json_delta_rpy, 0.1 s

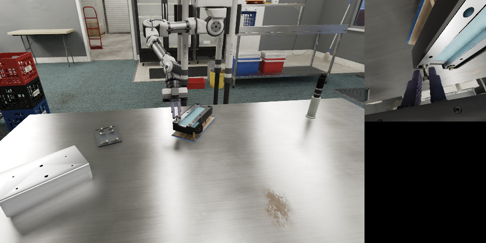R 744 -270 91, 67 1 -74, 2 100 3, 14. Base. Camera 1597 -342 520, -88 10 -47, 12 99 -1

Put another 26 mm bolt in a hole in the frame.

{"arm": {"position": {"x": 0.1, "y": -0.7, "z": 0.2}, "grip": 0.08}}
